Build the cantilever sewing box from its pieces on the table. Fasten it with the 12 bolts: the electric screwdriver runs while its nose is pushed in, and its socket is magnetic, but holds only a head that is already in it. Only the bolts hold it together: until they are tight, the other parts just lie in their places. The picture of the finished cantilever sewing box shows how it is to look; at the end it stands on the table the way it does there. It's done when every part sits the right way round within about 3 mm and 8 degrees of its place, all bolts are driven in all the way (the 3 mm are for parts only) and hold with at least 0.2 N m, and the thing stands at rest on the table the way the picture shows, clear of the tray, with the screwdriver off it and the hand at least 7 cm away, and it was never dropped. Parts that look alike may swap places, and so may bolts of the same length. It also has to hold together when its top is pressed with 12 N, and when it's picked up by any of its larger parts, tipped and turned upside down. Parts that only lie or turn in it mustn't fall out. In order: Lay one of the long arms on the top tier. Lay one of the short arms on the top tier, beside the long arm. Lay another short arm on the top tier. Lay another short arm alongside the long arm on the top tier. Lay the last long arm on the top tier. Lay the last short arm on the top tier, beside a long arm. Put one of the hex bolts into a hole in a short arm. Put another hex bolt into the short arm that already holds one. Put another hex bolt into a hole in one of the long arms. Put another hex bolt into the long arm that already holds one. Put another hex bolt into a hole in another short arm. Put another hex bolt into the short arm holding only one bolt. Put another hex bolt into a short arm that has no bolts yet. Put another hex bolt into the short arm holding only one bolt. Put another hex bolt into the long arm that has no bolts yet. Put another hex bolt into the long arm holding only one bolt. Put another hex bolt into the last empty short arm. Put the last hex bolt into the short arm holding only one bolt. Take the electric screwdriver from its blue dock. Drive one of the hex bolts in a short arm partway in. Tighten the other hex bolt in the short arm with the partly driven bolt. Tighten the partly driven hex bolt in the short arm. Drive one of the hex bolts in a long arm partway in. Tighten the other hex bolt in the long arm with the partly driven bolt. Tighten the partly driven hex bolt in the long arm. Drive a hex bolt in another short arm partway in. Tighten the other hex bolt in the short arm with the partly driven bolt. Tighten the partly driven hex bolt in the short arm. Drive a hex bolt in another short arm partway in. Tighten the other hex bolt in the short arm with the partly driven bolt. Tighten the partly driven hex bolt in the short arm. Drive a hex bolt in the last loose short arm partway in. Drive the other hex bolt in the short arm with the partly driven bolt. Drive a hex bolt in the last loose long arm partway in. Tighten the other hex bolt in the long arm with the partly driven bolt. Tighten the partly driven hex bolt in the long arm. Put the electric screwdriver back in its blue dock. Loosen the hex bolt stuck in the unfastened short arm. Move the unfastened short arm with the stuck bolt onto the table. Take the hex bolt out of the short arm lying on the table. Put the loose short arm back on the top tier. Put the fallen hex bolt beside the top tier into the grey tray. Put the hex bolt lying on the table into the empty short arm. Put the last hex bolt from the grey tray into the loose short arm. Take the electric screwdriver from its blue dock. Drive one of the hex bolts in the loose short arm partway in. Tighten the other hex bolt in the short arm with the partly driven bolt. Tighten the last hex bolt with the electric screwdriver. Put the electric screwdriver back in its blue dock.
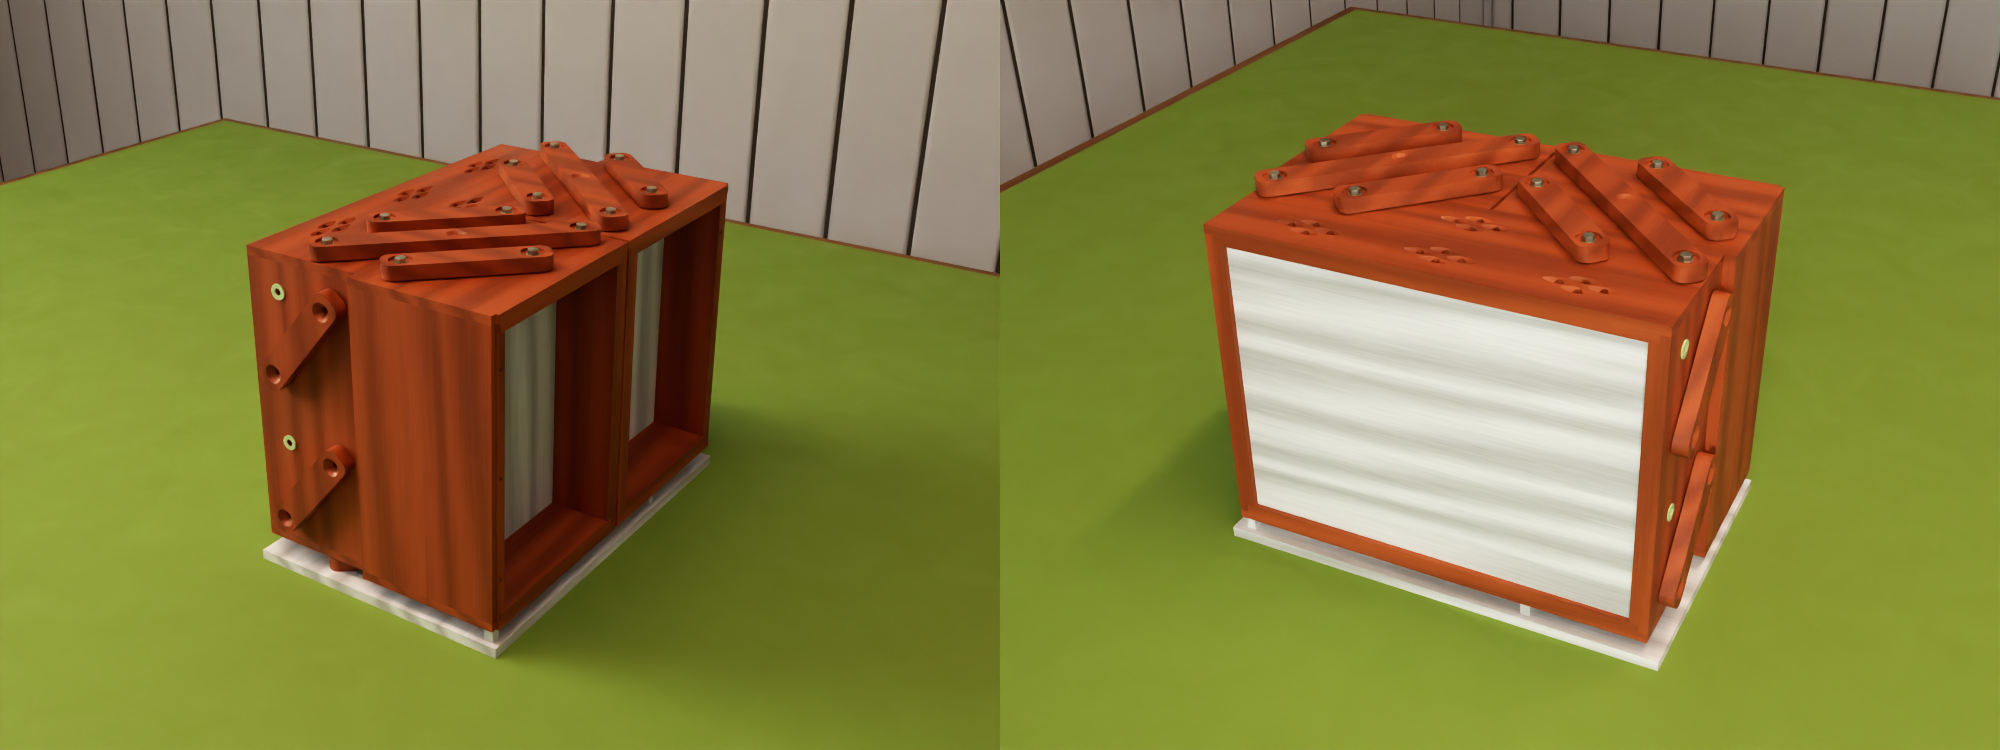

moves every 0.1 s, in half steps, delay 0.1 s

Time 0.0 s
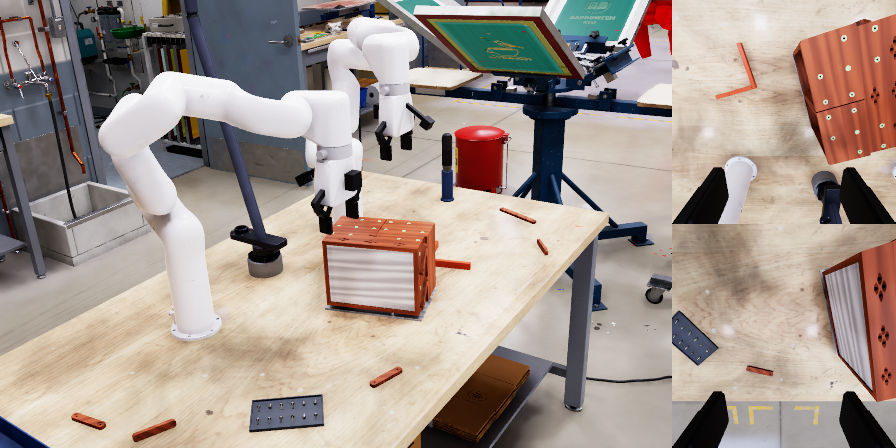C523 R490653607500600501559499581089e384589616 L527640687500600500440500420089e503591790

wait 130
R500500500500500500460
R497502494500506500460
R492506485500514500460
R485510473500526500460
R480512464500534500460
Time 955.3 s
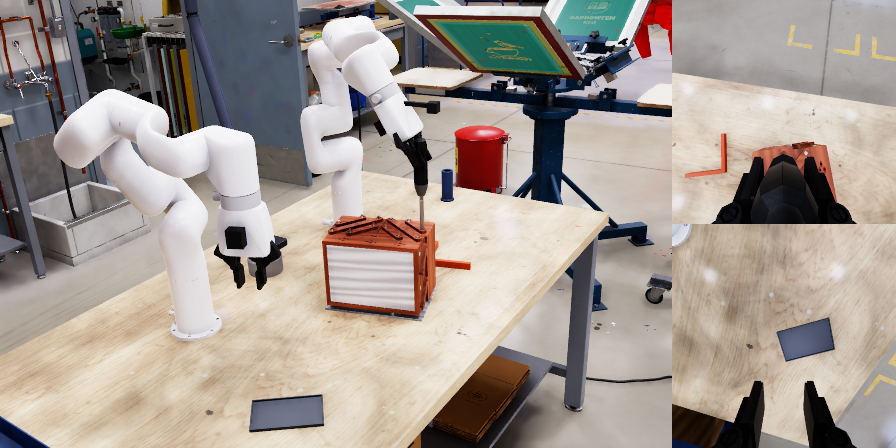C523 R447658557501600500598500478034e363594624 L539631649545586477455500411035e489586767

hold
hold
hold
hold
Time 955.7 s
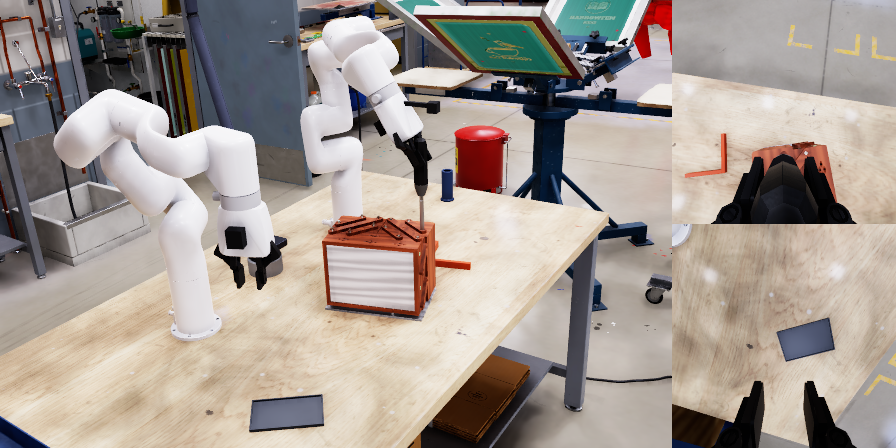C523 R447658557501600500598500478034e363594624 L539631649545586477455500411035e489586767

hold
hold
hold
hold
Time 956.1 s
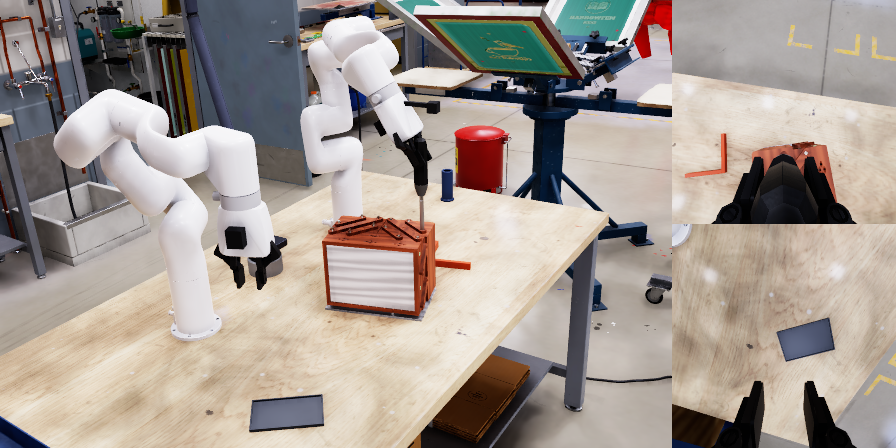C523 R447658557501600500598500478034e363594624 L539631649545586477455500411035e489586767

hold
hold
hold
hold
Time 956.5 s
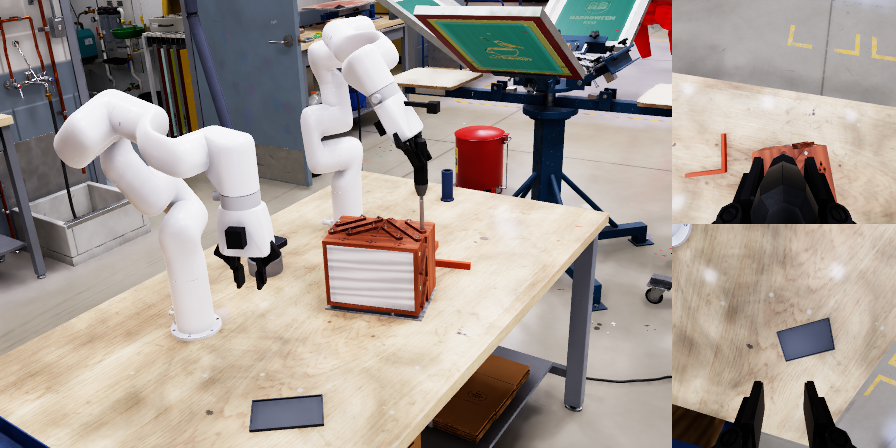C523 R447658557501600500598500478034e363594624 L539631649545586477455500411035e489586767

hold
hold
hold
hold
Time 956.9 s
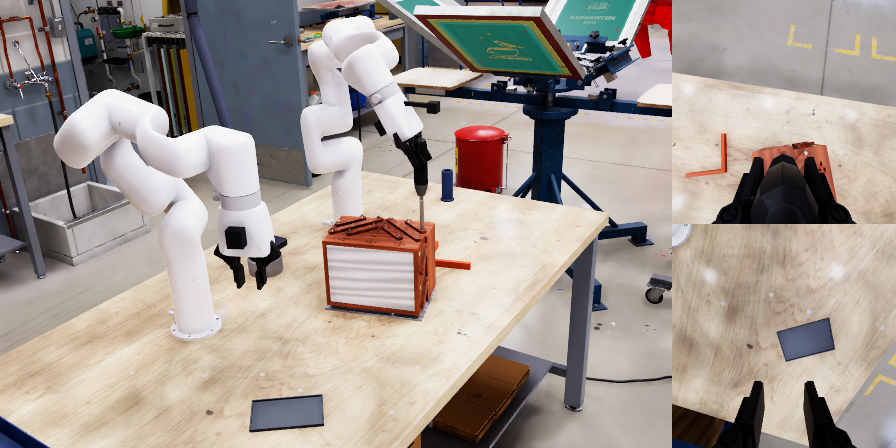C523 R447658557501600500598500478034e363594624 L539631649545586477455500411035e489586767

hold
hold
hold
hold
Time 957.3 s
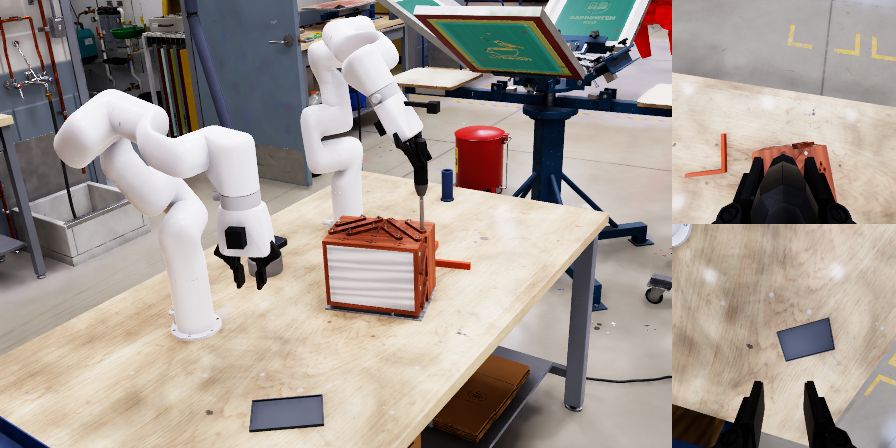C523 R447658557501600500598500478034e363594624 L539631649545586477455500411035e489586767

hold
hold
hold
hold
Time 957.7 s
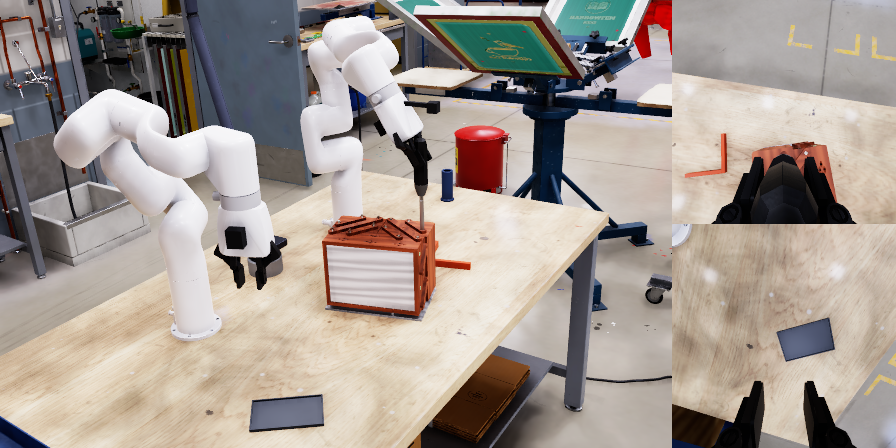C523 R447658557501600500598500478034e363594624 L539631649545586477455500411035e489586767

hold
hold
hold
hold
